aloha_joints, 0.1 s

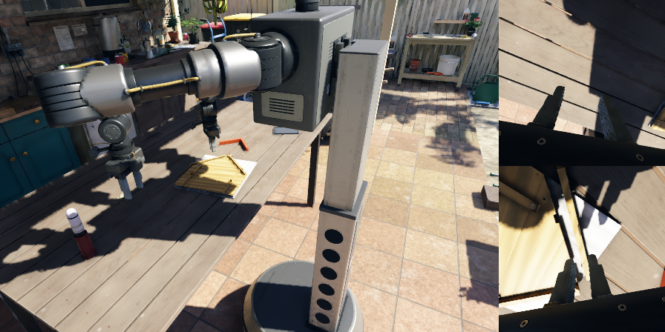R joints 74 15 -118 61 -54 1 -92, 568 -211 71, 0 0 -100, 79 -61 0, 18. L joints 89 55 -108 111 -73 -7 -25, 447 381 240, -1 0 -100, 18 -98 0, 48. Torso joints 888. Base. Camera -241 881 767, 42 -75 -51, -88 -46 -4
[1.555, 0.964, -1.888, 1.939, -1.266, -0.122, -0.429, 0.44, 1.283, 0.266, -2.064, 1.066, -0.945, 0.014, -1.612, 0.17, 0.888, 0.000, 0.000, 0.000]

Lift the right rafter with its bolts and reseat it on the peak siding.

[1.555, 0.964, -1.888, 1.939, -1.266, -0.122, -0.430, 0.44, 1.265, 0.255, -2.070, 1.035, -0.926, 0.014, -1.623, 0.17, 0.888, 0.000, 0.000, 0.000]
